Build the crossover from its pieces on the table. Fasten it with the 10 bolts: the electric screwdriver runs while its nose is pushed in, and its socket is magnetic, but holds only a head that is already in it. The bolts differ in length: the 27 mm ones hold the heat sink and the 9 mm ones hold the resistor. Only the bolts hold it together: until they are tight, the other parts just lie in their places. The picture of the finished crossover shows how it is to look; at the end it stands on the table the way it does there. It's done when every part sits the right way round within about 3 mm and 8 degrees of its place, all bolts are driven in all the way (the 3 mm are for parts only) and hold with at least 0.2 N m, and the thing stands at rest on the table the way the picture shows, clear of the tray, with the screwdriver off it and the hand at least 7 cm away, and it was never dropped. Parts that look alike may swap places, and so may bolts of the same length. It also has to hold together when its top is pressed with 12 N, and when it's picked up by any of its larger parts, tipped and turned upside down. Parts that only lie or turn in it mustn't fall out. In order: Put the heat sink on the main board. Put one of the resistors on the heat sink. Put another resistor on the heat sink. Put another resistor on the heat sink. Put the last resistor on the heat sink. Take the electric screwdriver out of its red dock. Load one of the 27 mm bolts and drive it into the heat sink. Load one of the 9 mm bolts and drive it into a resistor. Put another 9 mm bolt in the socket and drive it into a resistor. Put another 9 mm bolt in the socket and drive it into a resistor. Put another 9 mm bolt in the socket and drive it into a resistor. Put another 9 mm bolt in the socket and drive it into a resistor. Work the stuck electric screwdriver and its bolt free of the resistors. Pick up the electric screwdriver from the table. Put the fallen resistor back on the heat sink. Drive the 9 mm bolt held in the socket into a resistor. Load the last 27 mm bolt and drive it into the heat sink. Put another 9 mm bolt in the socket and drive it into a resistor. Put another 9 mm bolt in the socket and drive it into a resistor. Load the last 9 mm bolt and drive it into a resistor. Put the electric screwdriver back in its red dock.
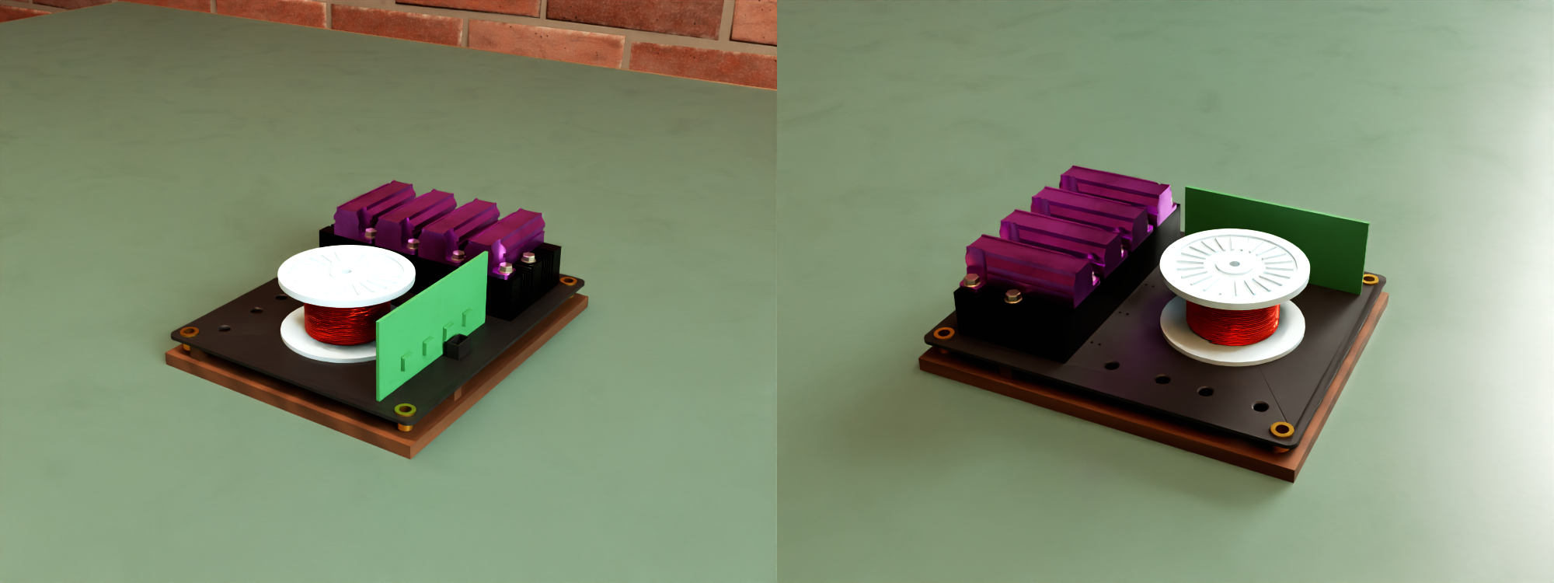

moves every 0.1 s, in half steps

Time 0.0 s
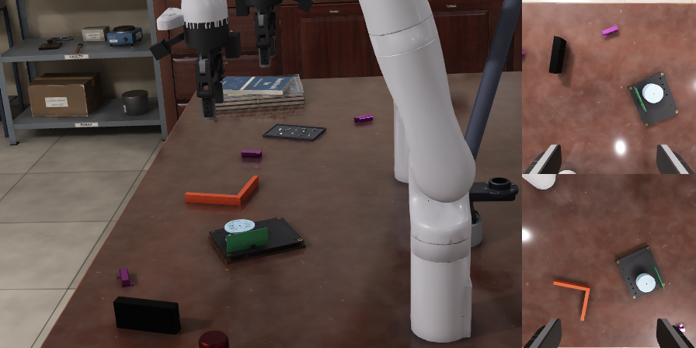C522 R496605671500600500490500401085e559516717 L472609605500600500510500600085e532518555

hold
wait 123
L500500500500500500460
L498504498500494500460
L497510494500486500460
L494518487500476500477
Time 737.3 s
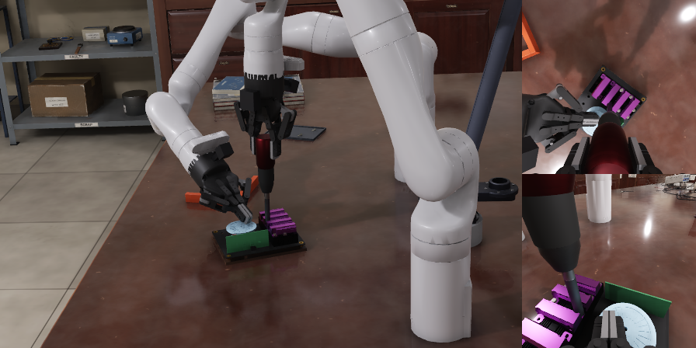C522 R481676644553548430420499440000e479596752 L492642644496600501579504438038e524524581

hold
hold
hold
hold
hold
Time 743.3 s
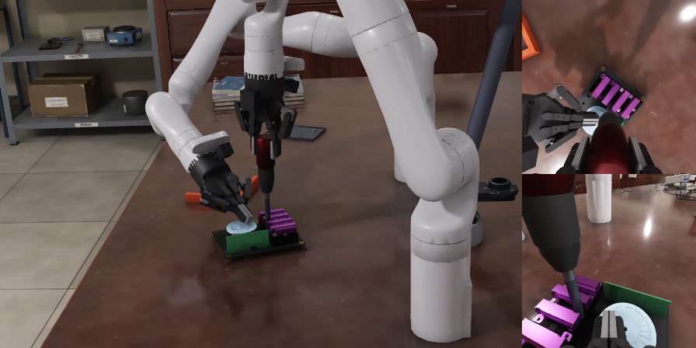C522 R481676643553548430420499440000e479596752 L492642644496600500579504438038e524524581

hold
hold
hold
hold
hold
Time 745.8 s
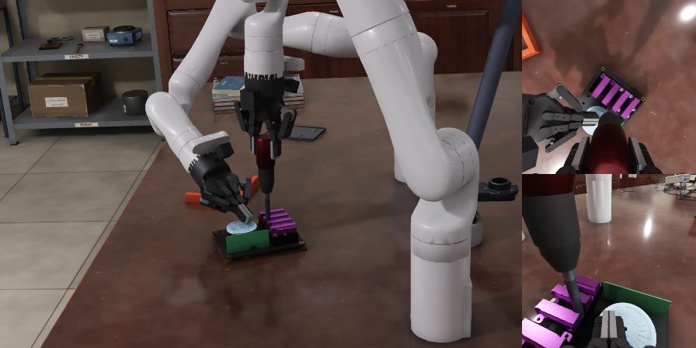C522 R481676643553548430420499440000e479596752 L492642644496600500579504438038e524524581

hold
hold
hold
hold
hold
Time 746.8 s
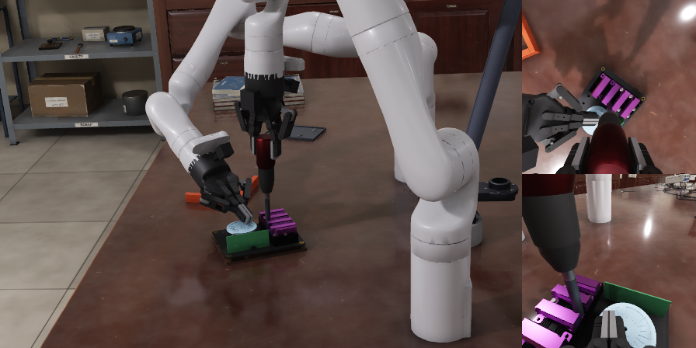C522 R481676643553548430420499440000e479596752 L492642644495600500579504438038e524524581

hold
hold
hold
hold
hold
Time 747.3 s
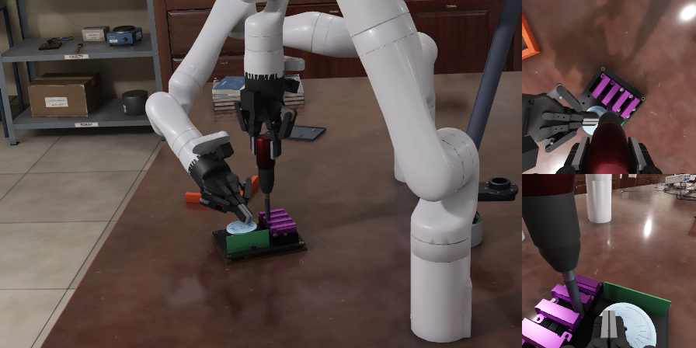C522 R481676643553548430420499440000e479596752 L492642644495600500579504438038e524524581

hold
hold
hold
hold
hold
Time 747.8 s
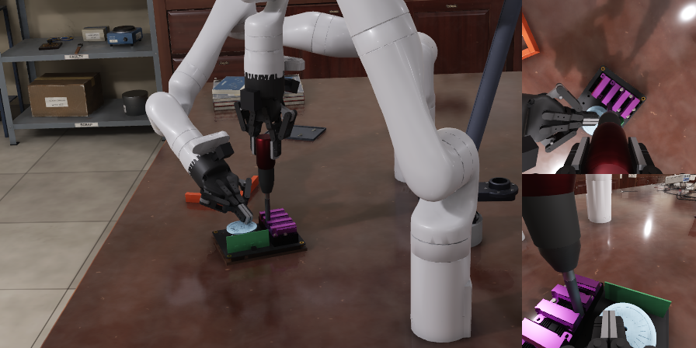C522 R481676643553548430420499440000e479596752 L492642644495600500579504438038e524524581

hold
hold
hold
hold
hold
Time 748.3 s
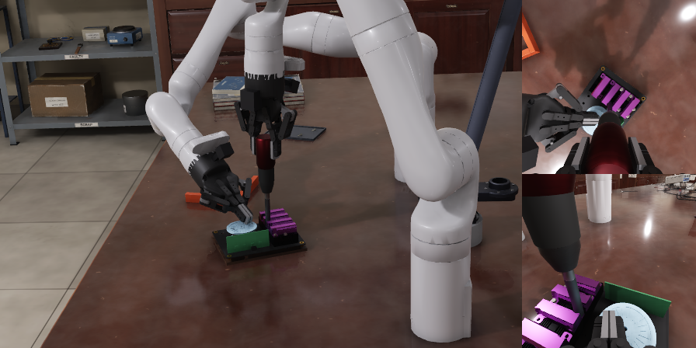C522 R481676643553548430420499440000e479596752 L492642644495600500579504438038e524524581

hold
hold
hold
hold
hold
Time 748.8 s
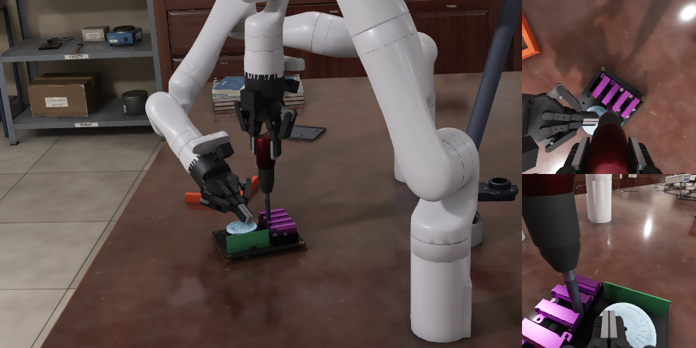C522 R481676643553548430420499440000e479596752 L492642644495600500579504438038e524524581

hold
hold
hold
hold
hold
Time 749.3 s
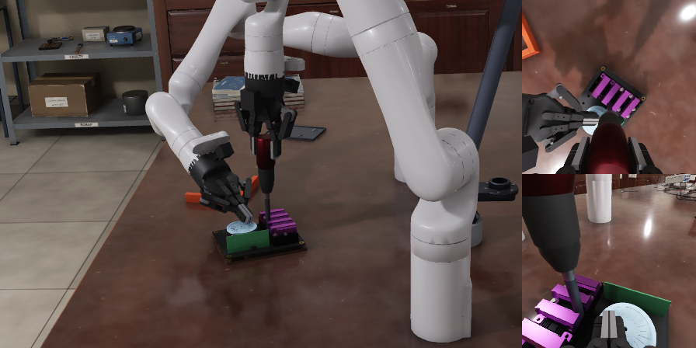C522 R481676643553548430420499440000e479596752 L492642644495600500579504438038e524524581

hold
hold
hold
hold
hold
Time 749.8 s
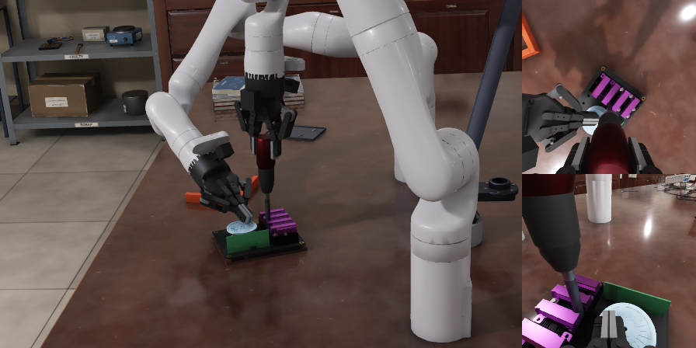C522 R481676643553548430420499440000e479596752 L492642644495600500579504438038e524524581

hold
hold
hold
hold
hold
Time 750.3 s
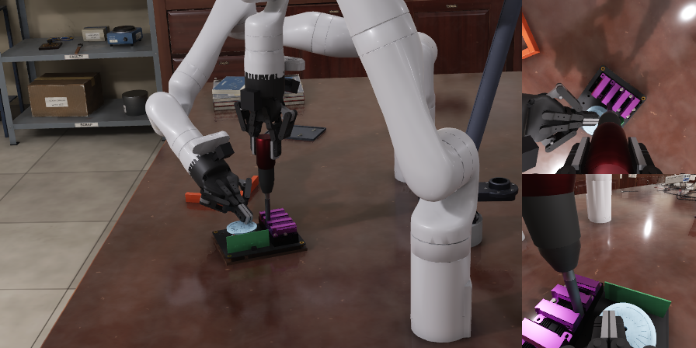C522 R481676643553548430420499440000e479596752 L492642644495600500579504438038e524524581

hold
hold
hold
hold
hold
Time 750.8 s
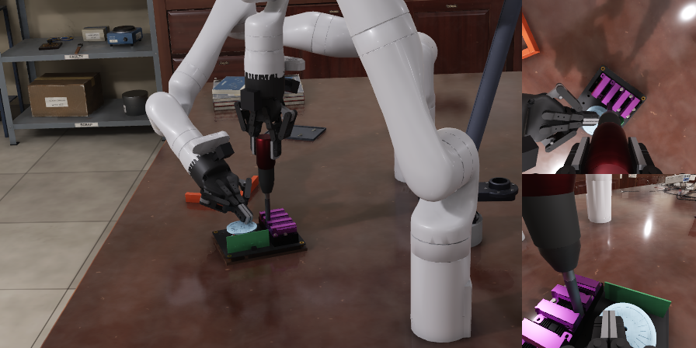C522 R481676643553548430420499440000e479596752 L492642644495600500579504438038e524524581

hold
hold
hold
hold
hold
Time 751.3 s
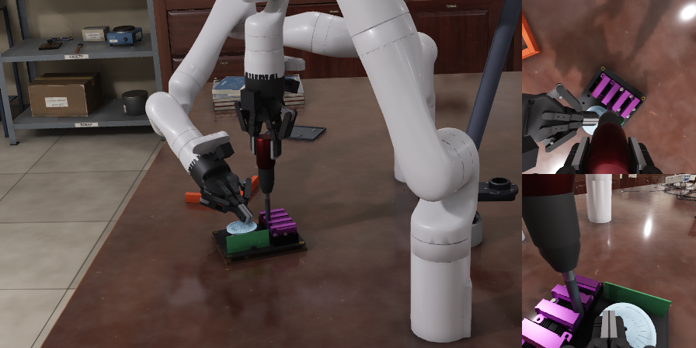C522 R481676643553548430420499439000e479596752 L492642644495600500579504438038e524524581

hold
hold
hold
hold
hold
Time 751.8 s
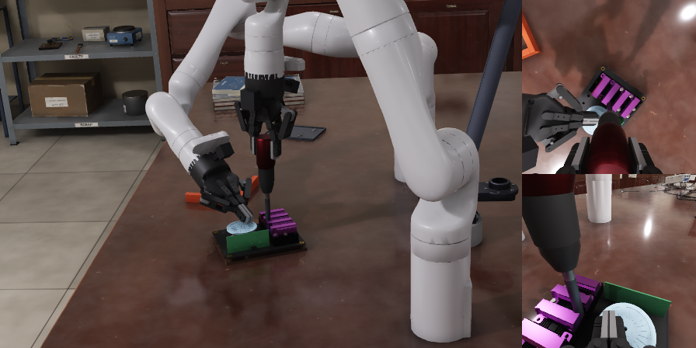C522 R481676643553548430420499439000e479596752 L492642644495600500579504438038e524524581

hold
hold
hold
hold
hold
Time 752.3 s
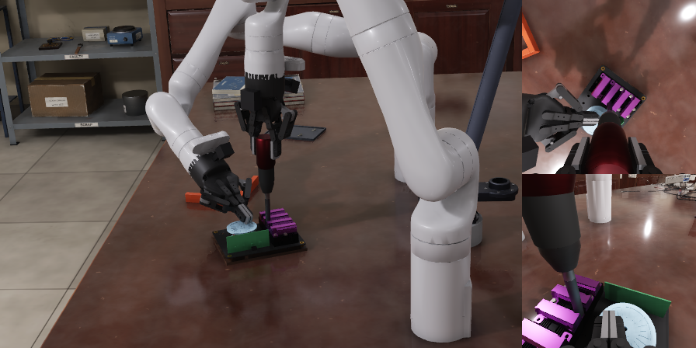C522 R481676643553548430420499439000e479596752 L492642644495600500579504438038e524524581

hold
hold
hold
hold
hold
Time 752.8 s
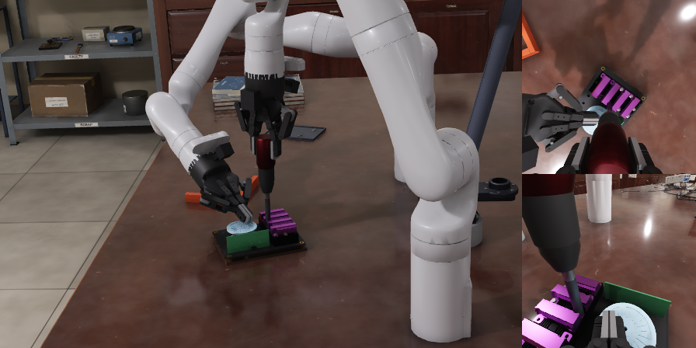C522 R481676643553548430420499439000e479596752 L492642644495600500579504438038e524524581

hold
hold
hold
hold
hold
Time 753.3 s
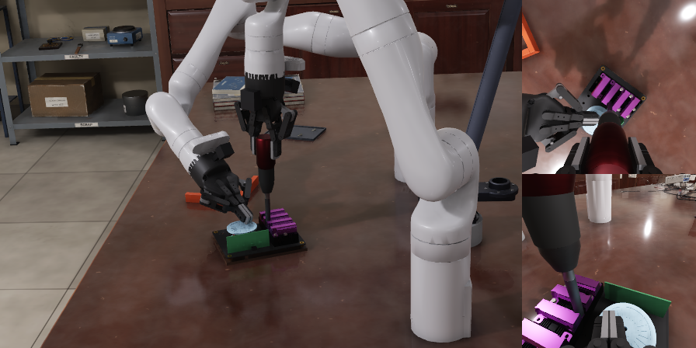C522 R481676643553548430420499439000e479596752 L492642644495600500579504438038e524524581

hold
hold
hold
hold
hold
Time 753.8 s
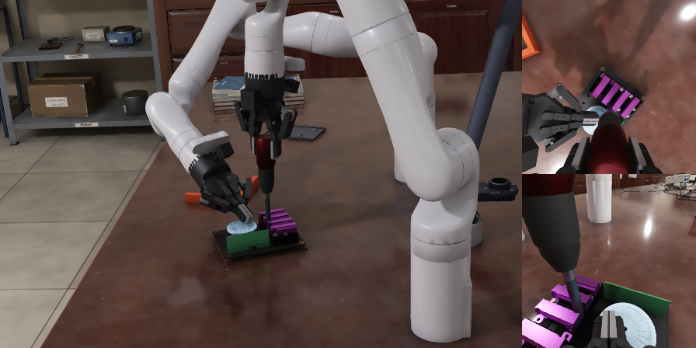C522 R481676643553548430420499439000e479596752 L492642644495600500579504438038e524524581

hold
hold
hold
hold
hold
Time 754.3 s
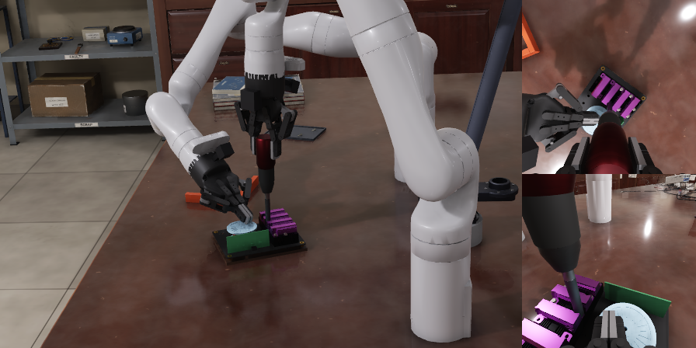C522 R481676643553548430420499439000e479596752 L492642644495600500579504438038e524524581

hold
hold
hold
hold
hold
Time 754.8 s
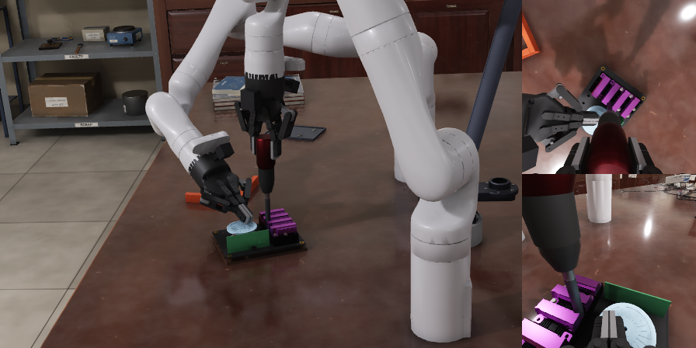C522 R481676643553548430420499439000e479596752 L492642644495600500579504438038e524524581

hold
hold
hold
hold
hold
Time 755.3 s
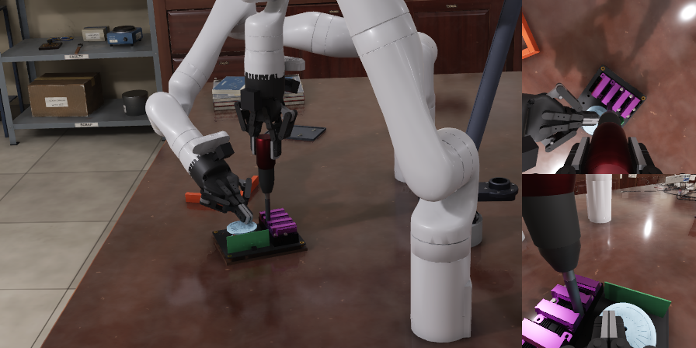C522 R481676643553548430420499439000e479596752 L492642644495600500579504438038e524524581

hold
hold
hold
hold
hold
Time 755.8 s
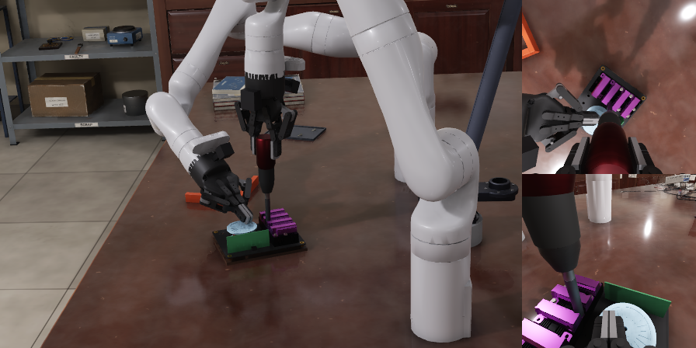C522 R481676643553548430420499439000e479596752 L492642644495600500579504438038e524524581

hold
hold
hold
hold
hold
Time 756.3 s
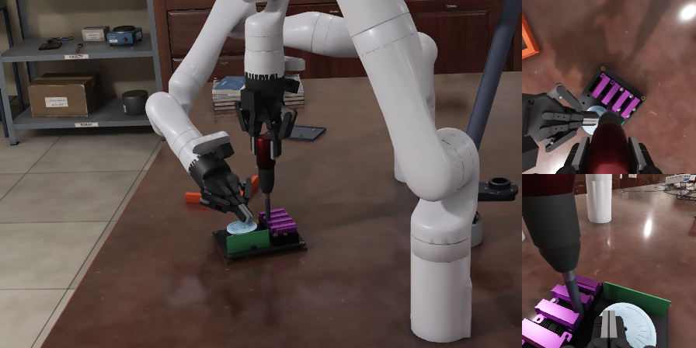C522 R481676643553548430420499439000e479596752 L492642644495600500579504438038e524524581

hold
L507500505500502502500
L505498505502502500500
L500498502504502497500
L496496503503502493500
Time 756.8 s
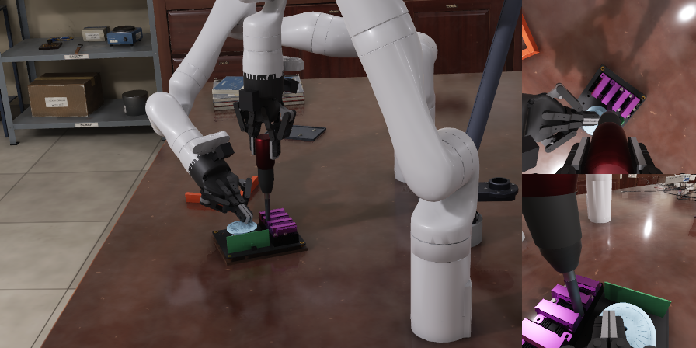C522 R481676643553548430420499439000e479596752 L492642643496600500578503438038e523525581

L494496503505500493500
L494496501505500493500
L496496503505500493500
hold
hold
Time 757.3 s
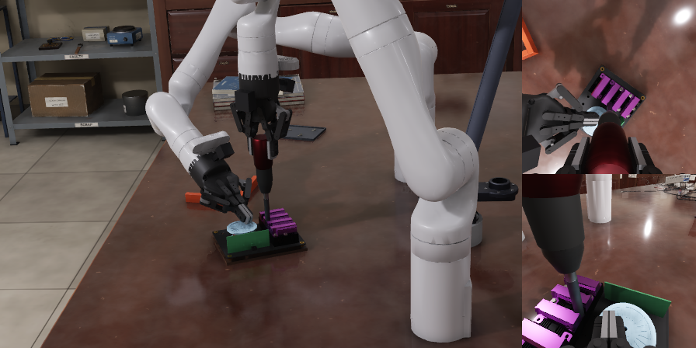C522 R481676643553548430420499439000e479596752 L491642643499600501578501437038e521525580

hold
hold
hold
hold
hold
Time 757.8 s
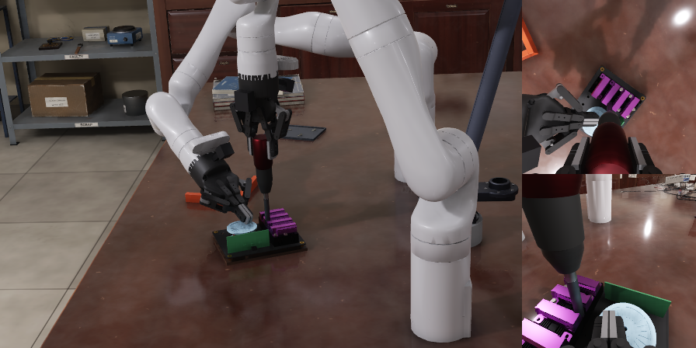C522 R481676643553548430420499439000e479596752 L491642644500600501578501437038e521525580

hold
hold
hold
hold
hold
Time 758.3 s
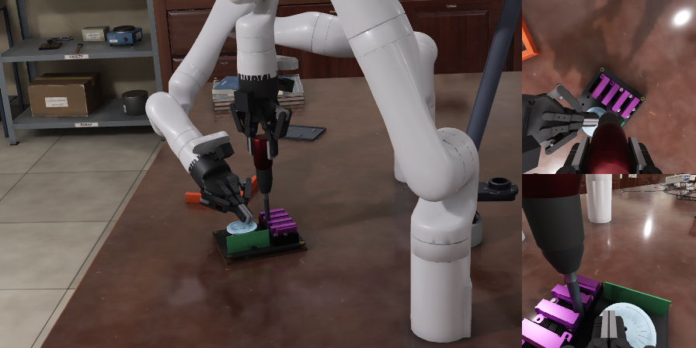C522 R481676643553548430420499439000e479596752 L491642644500600501578501437038e521525580

hold
hold
hold
hold
hold
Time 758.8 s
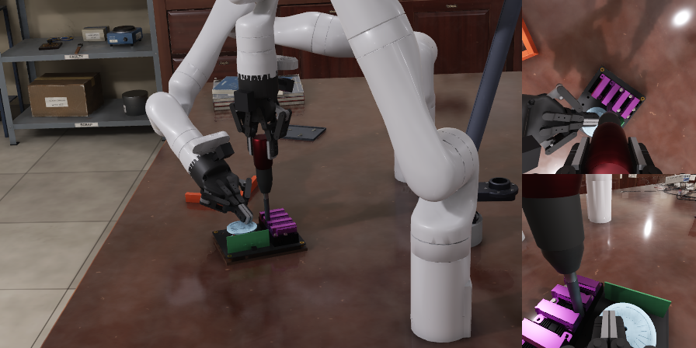C522 R481676643553548430420499439000e479596752 L491642644500600501578501437037e521525580

hold
hold
hold
hold
L498496500503500495500
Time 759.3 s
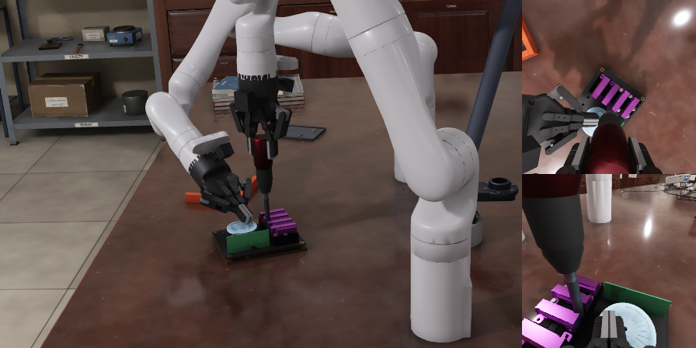C522 R481676643553548430420499439000e479596752 L491642644500600501578501437037e521525580

L496496499
L493496497505500493500
L491496497505500491500
L491496497
hold
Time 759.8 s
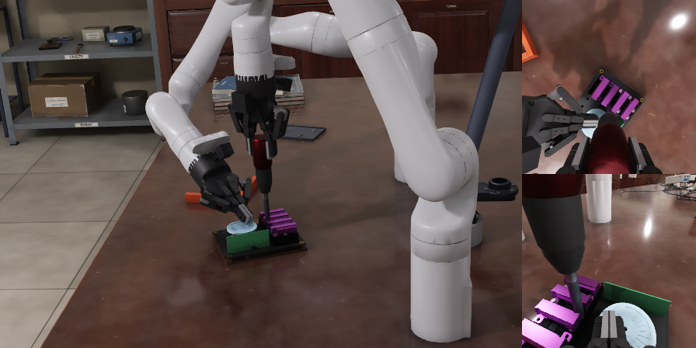C522 R481676643553548430420499440000e479596752 L490642643503600502578499437037e520526580

hold
hold
hold
hold
hold
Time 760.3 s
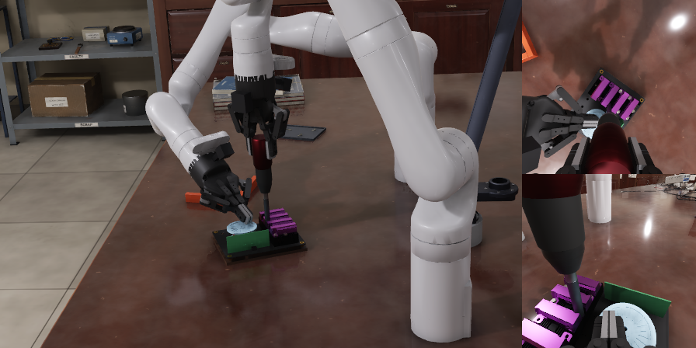C522 R481676643553548430420499440000e479596752 L490642643503600502578499437037e520526580

hold
hold
hold
hold
hold
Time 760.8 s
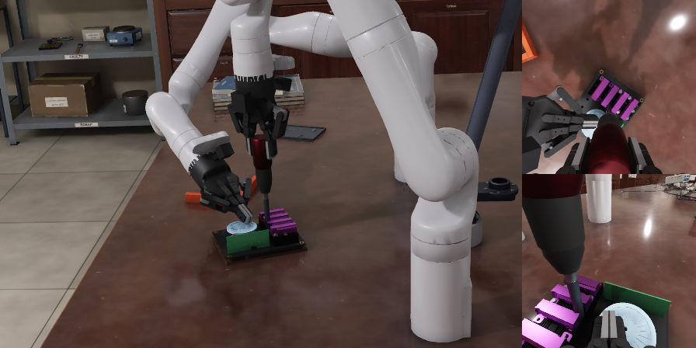C522 R481676643553548430420499440000e479596752 L490642644503600502578499437037e519526580

hold
hold
hold
hold
hold
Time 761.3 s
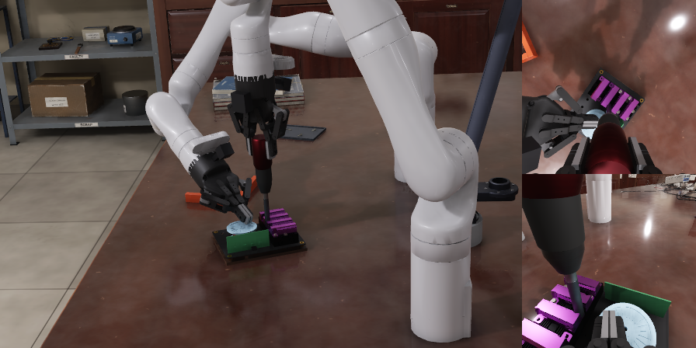C522 R481676643553548430420499440000e479596752 L490642644503600502578499437037e519526580

hold
hold
L493496497502498498500
hold
hold
